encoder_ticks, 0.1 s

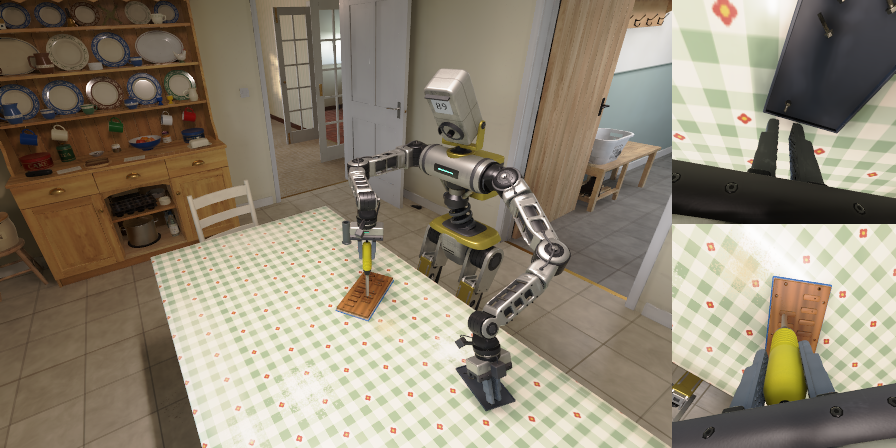R joints 88 6 -89 69 -92 90 13, 495 19 233, 1 1 -100, 78 -63 0, 32. L joints 45 58 -62 65 -129 69 -89, 462 543 39, 6 36 -93, -98 18 0, 13. Torso joints 457. Base. Camera 1137 885 936, -46 -76 -47, -84 54 -5
3051,2111,1037,2833,999,3069,2194,32,2560,2706,1346,2784,577,2838,1041,13,457,0,0,2048

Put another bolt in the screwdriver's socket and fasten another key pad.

3050,2111,1036,2834,998,3068,2194,0,2555,2701,1342,2776,575,2820,1024,10,457,0,0,2048
